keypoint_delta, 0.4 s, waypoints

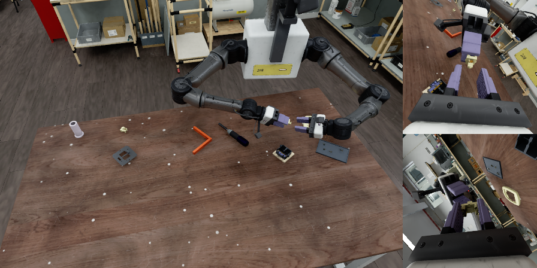R 359 861 823, 94 27 -23, -16 89 42, 31. L 422 858 804, -87 26 42, 31 -36 88, 34. Base. Camera 1824, -2 75 66, 100 2 0

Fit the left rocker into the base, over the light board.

R518500511466571473478511458 L538501512500500501500500501 B500500500
